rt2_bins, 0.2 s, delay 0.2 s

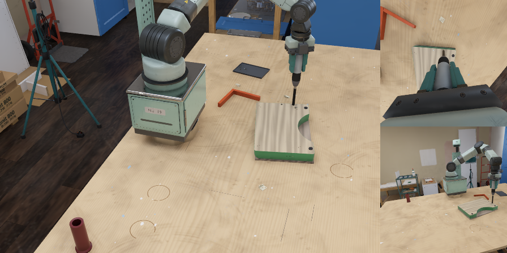R 419 238 967, 1 0 -100, 90 44 1, 32. Camera 557 -1236 1749, -30 76 -58, 94 34 -5

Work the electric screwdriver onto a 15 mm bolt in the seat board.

0 128 128 128 128 128 128 255
